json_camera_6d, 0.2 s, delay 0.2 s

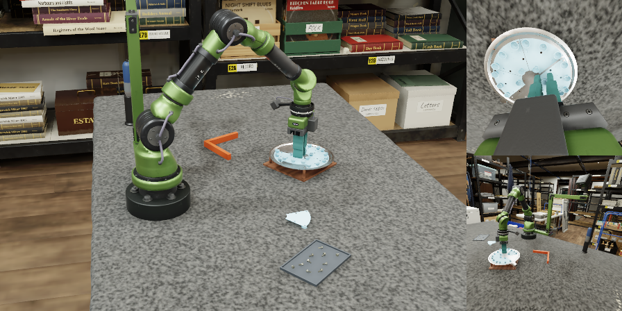R 196 -9 1692, 0 90 43, -44 38 -81, 13. Camera 1534, 1 -90 -43
{"arm": {"position": [0.196, -0.009, 1.692], "rotation": [0.897, 0.190, -0.399, -0.442, 0.384, -0.811], "gripper": 0.013}}

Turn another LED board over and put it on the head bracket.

{"arm": {"position": [0.195, -0.003, 1.694], "rotation": [0.894, 0.192, -0.405, -0.448, 0.384, -0.807], "gripper": 0.011}}
